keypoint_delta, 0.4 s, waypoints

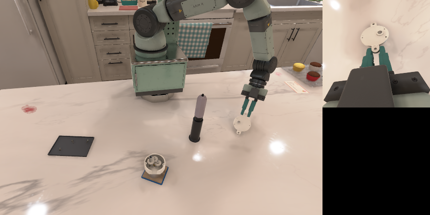R 392 537 624, -25 86 -45, -87 0 49, 17. Camera 596, 1 63 77, 100 -2 0

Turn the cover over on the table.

R492511486521527560540527549
